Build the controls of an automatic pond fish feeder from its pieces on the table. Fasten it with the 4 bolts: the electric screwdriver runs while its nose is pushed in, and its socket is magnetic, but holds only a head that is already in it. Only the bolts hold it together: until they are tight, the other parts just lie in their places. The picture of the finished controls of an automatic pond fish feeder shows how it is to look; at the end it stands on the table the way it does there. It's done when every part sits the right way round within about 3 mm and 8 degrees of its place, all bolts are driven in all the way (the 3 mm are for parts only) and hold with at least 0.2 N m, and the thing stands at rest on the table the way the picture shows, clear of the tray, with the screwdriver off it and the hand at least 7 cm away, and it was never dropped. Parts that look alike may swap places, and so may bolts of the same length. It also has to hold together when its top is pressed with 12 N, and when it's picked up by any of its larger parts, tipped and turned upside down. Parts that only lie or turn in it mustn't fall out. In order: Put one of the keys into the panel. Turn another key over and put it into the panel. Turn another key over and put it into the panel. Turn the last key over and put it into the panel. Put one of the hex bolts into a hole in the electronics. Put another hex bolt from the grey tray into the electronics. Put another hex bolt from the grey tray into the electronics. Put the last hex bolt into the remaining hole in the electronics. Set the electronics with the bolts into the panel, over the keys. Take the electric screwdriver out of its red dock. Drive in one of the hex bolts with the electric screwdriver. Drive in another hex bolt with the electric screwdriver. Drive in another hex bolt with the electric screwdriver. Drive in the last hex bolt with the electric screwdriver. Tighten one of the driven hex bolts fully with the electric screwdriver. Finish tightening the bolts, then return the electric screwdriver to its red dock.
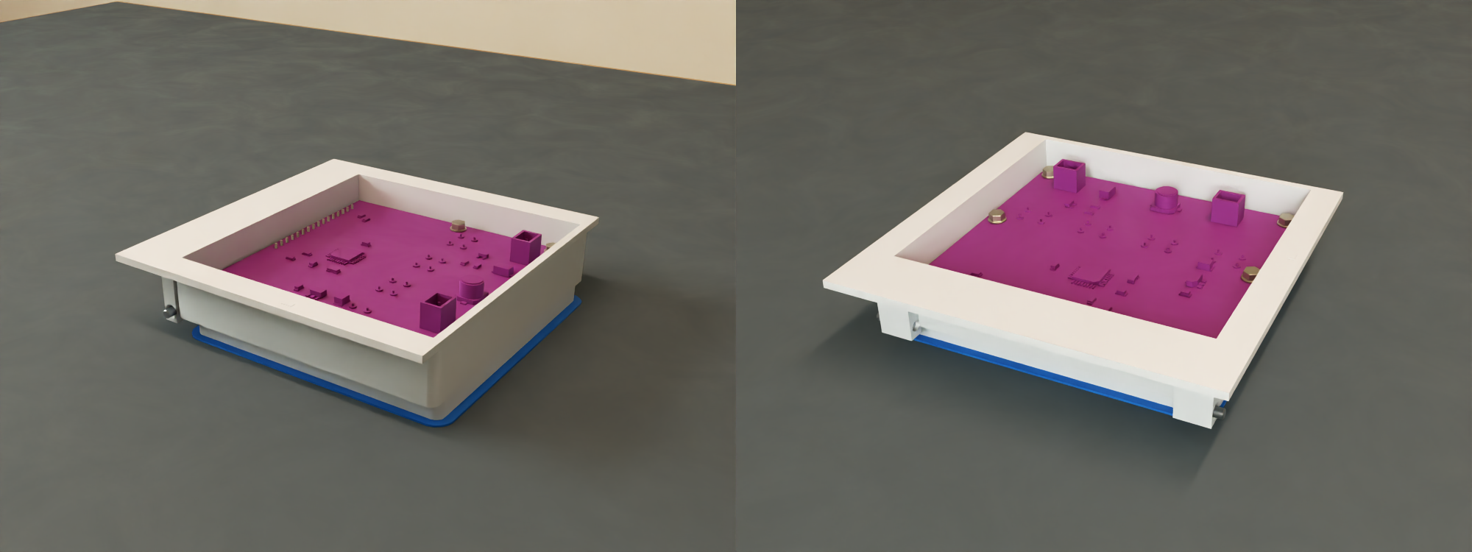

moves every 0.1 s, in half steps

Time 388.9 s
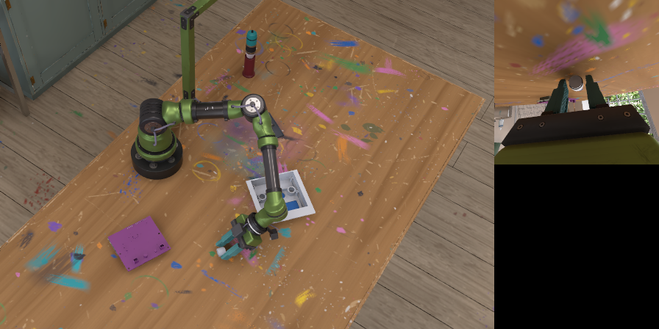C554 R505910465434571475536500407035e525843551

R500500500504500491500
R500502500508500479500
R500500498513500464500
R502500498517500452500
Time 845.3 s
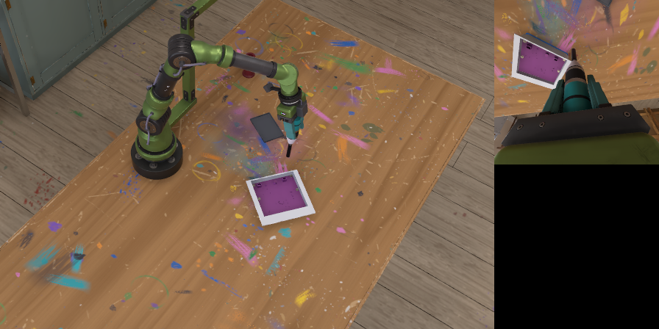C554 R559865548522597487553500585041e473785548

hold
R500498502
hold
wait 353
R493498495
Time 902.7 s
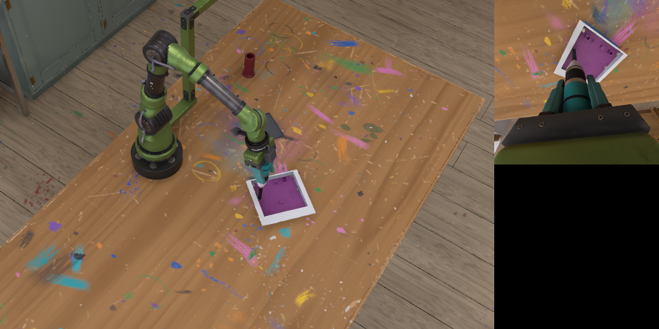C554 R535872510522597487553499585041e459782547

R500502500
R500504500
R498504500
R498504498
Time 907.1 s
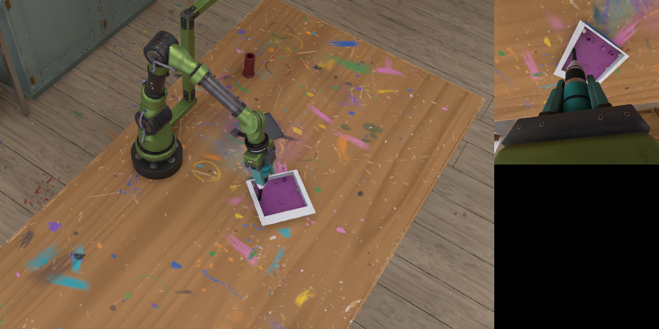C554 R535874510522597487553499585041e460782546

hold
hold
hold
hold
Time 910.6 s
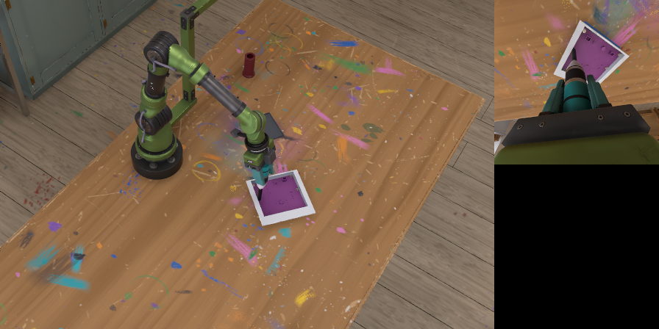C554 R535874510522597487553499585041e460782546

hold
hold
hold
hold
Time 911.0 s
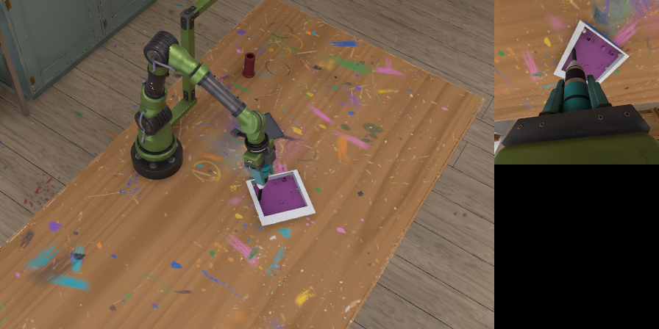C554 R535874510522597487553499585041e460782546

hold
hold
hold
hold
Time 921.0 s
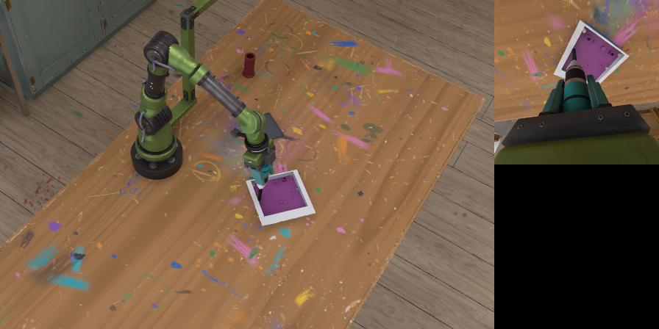C554 R535874510523597487553499585041e460782546

hold
hold
hold
hold
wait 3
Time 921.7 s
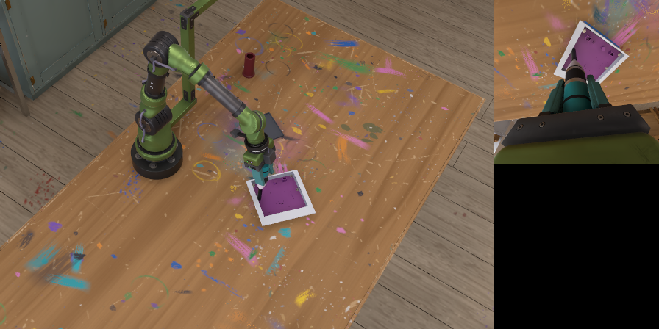C554 R535874510523597487553499585041e460782546

hold
hold
hold
hold
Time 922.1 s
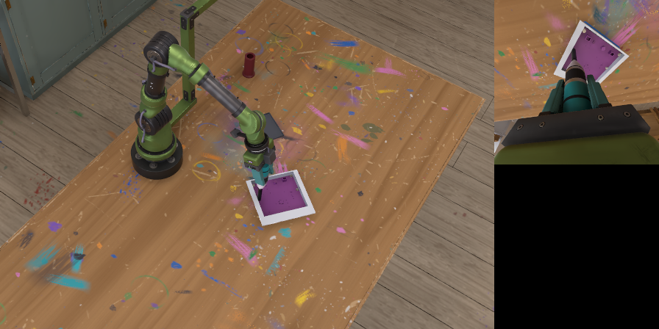C554 R535874510523597487553499585041e460782546

hold
hold
hold
hold
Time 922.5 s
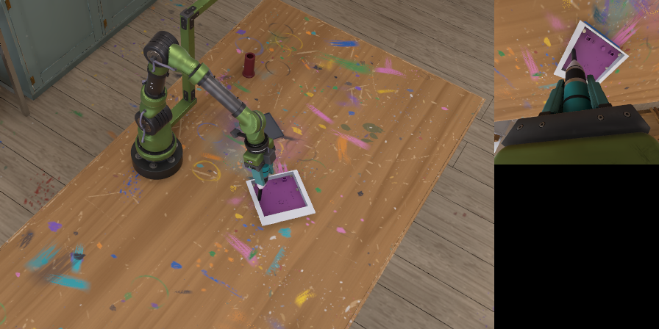C554 R535874510523597487553499585041e460782546

hold
hold
hold
hold
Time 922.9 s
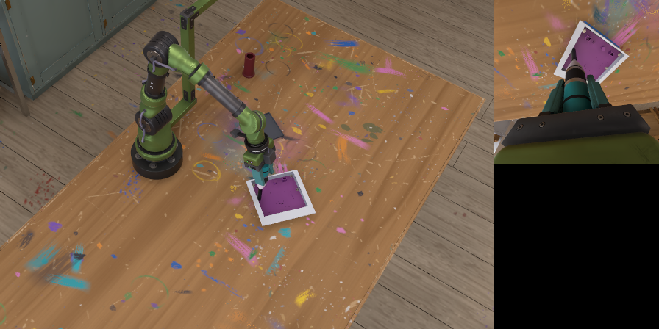C554 R535874510523597487553499585041e460782546

hold
hold
hold
hold
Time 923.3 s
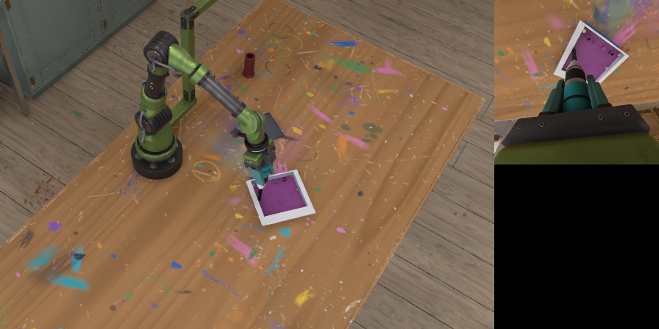C554 R535874510523597487553499585041e460782546

hold
hold
hold
R498506498
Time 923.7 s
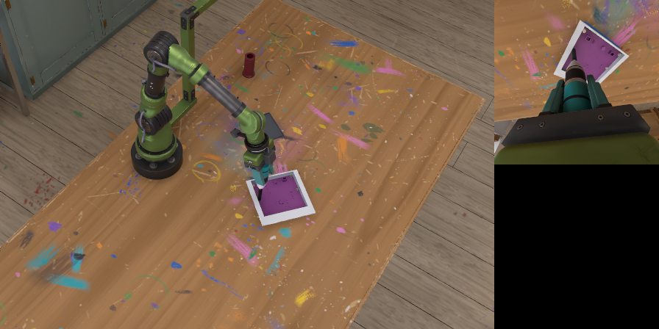C554 R535874510522597487553499585041e460782546

R498510498
hold
R498502500
R498498500
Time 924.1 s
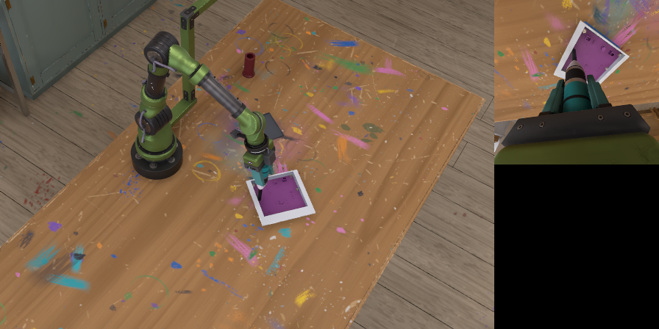C554 R535874510523597488552498585041e460782546

hold
hold
hold
hold
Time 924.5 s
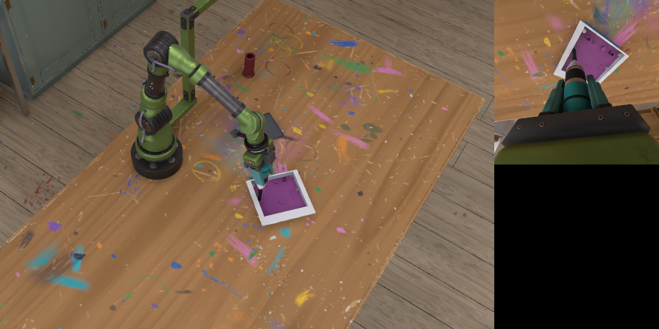C554 R535874510523597488552499585041e460782546

hold
hold
hold
hold
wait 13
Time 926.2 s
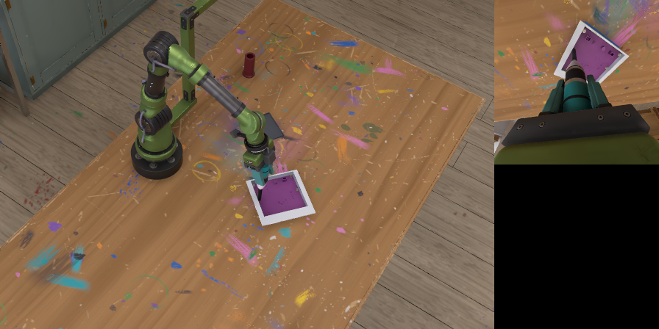C554 R535874510523597488552499585041e460782546

hold
hold
hold
hold
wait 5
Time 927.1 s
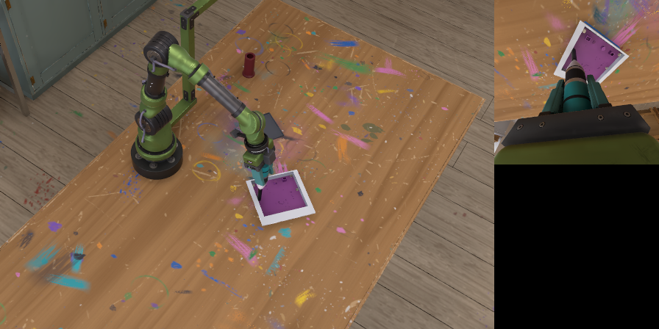C554 R535874510523597488552499585041e460782546

hold
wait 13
R500492500
R500482500
R500470500
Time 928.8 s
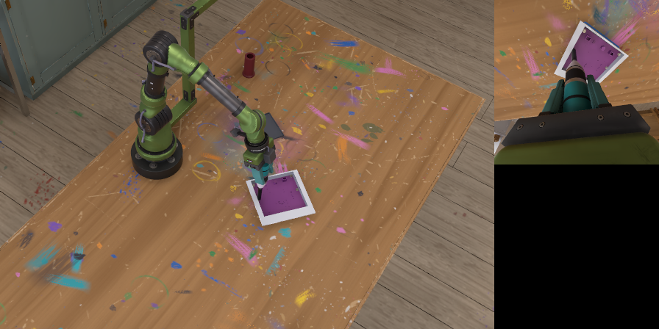C554 R535872510522597488553499585041e459782546

R504462503
R513464519
R525470537
R534482555
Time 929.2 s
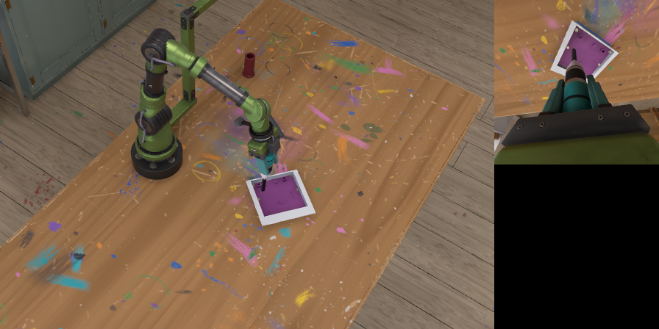C554 R539865515522597487553499585041e458782548

R541496565
R540502569
R538502566
R539498564500500500500
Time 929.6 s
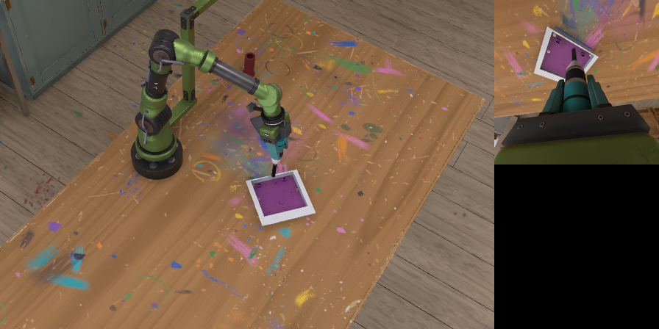C554 R547866530522597487553500585041e462783548

R541498565
R541498563
R541498563
R536498556500500500500
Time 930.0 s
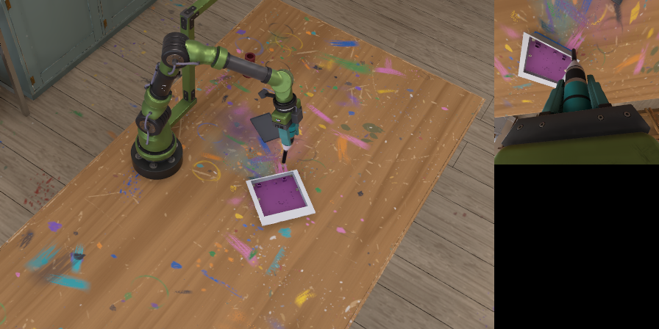C554 R556866544522597487553500585041e469784548

R528498544
R517498528
R507498516
hold
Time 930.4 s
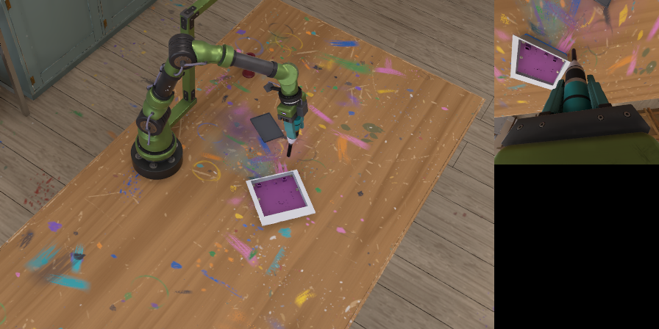C554 R559866549522597487553500585041e473785548

hold
R500498500
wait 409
R495496493500494500500
R489496484500486500500
R481498474500478500500
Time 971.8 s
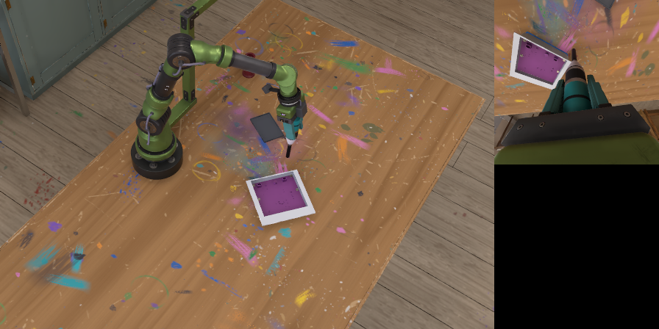C554 R558866547522597488549500587041e472785548

R474498465500468500500
R466498453500458500500
R460498441500452500500
R459498435500450500500
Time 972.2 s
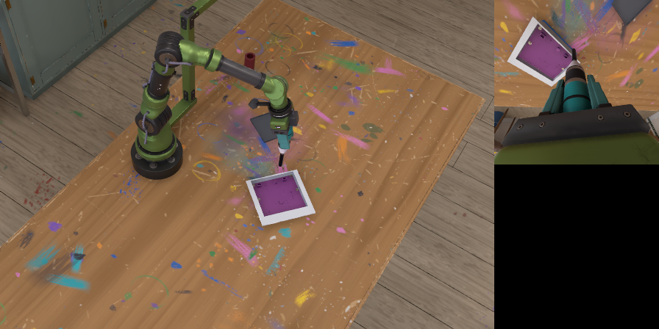C554 R552866539525597494526499597041e464783547

R460498431498448500500
R460496433498446500500
R459494435500446500500
R463494440500448502500
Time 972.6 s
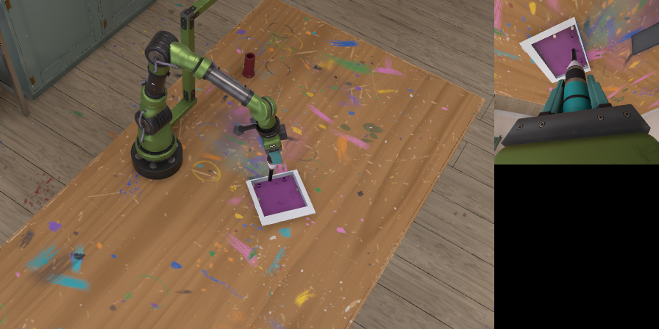C554 R542865523525597505482499598041e460782546

R466496445498452502500
R472500456498460500500
R478506467500470500500
R487514483500484500500
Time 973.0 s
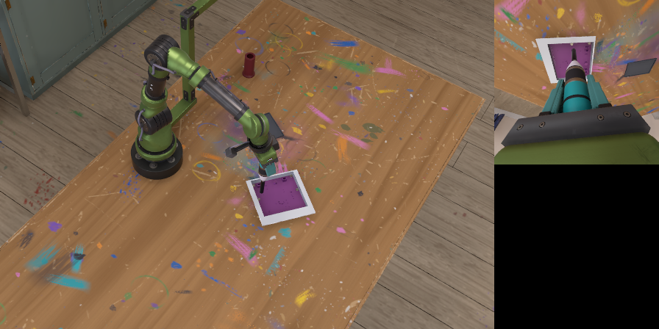C554 R536866513522597512454499589041e461783543

R493518493500494500500
R498512498
R500504498
R500500500
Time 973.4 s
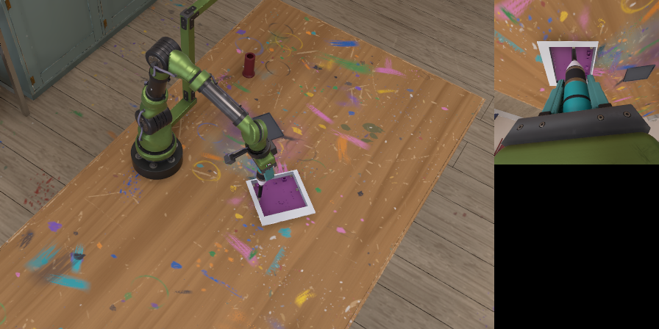C554 R535869512522597513452499587041e462783542

hold
hold
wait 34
R500500500
R498506500
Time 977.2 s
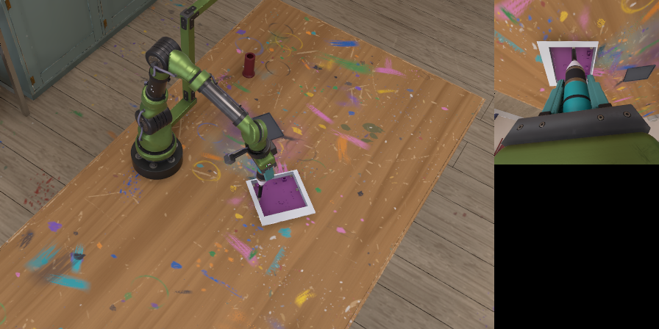C554 R535869512522597513452499587041e462783542

R496512499
R496514499
R500512502
R500508502
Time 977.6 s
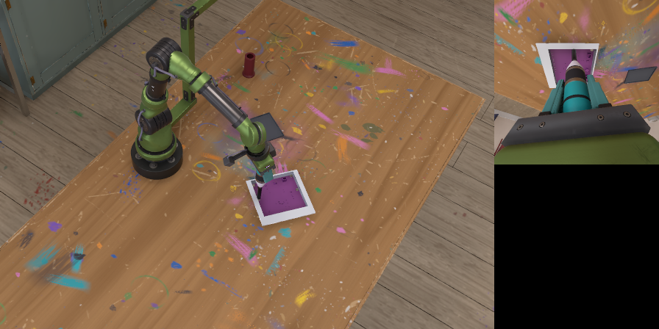C554 R535872512521597513452499587041e462783541

hold
R500506500
R500508502
R500504500
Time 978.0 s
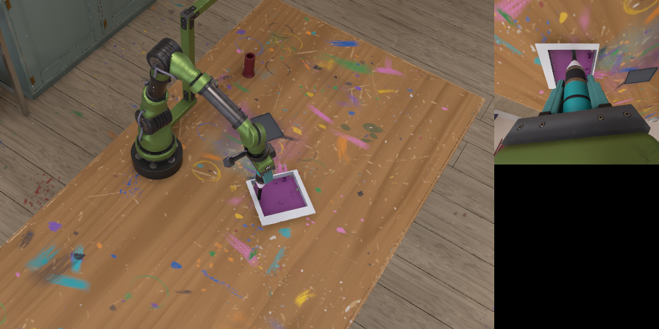C554 R535873512522597513452499587041e462783541

R498500500
R498502500
hold
R500504500
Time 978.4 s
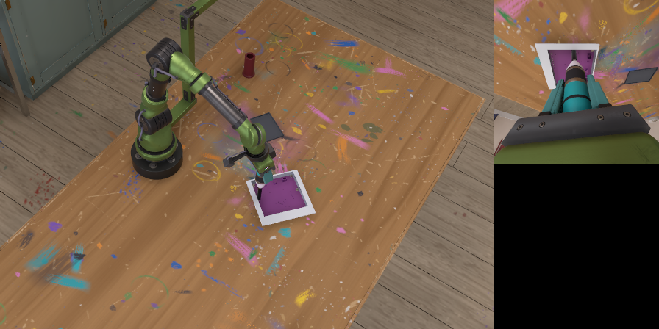C554 R535873512522597513452499587041e462783541

R500506500
hold
hold
hold
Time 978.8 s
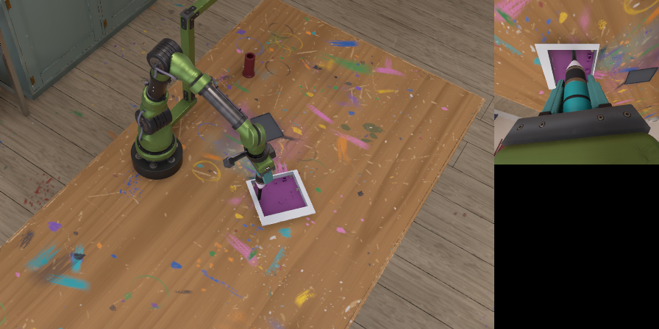C554 R535873512522597513452499587041e463783541

hold
hold
hold
hold
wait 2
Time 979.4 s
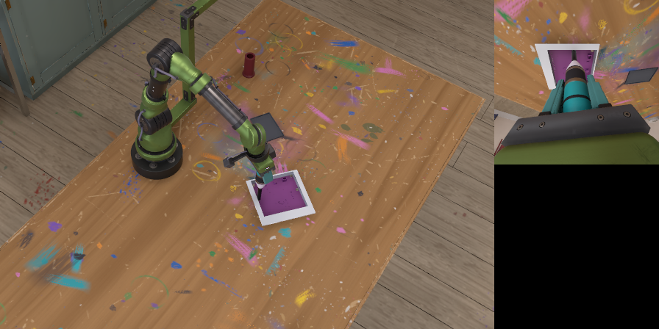C554 R535873512522597513452499587041e463783541

hold
hold
hold
hold
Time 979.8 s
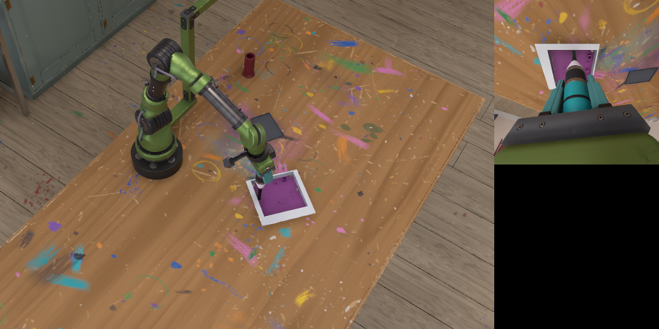C554 R535873512522597513452499587041e463783541

hold
hold
hold
hold
hold
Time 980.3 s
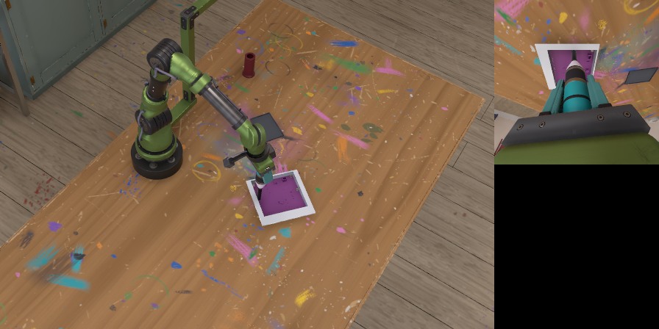C554 R535873512522597513452499587041e463783541

hold
hold
hold
hold
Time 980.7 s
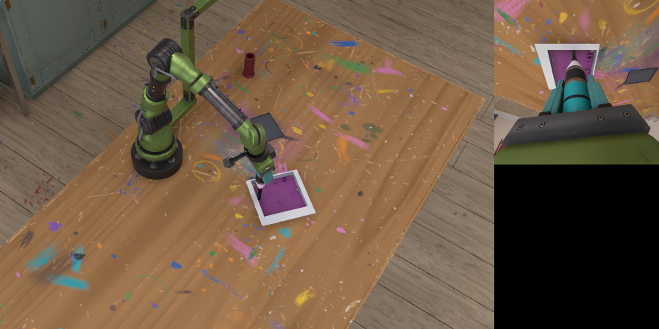C554 R535873512522597513452499587041e463783541

hold
R498502502
R498502500500496502500
R500502500500494502500
R500502498500492502500
